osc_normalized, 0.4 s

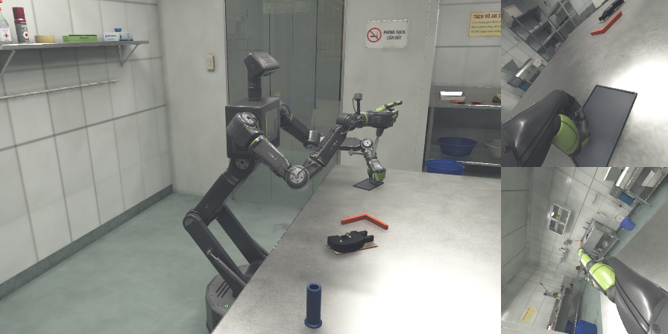R 600 27 456, 20 96 18, 97 -17 -18, 0, tips 65 95 80, 22 52 78, 5 50 78, -12 48 77, -29 50 75. L 541 355 -2, 7 -10 -99, -54 83 -12, 0, tips 18 -40 104, 19 -54 107, 7 -44 67, -10 -41 60, -21 -40 54. Base. Camera 687 -1774 749, -35 89 -30, 93 36 -2

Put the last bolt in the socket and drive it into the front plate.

[-0.001, 0.001, 0.000, 0.000, 0.000, 0.000, 1.00, 0.000, 0.000, 0.000, 0.000, 0.000, 0.000, 0.000, 0.000, 0.000, 0.000, 0.000, 0.000, 0.000, 0.000, 0.000, 0.002, -0.007, 0.138, 0.000, 0.000, 0.000, 0.99, -0.001, -0.016, -0.003, 0.003, 0.012, -0.007, 0.000, 0.000, 0.000, 0.000, 0.000, -0.006, 0.000, 0.000, 0.000, 0.000, 0.000, 0.000]
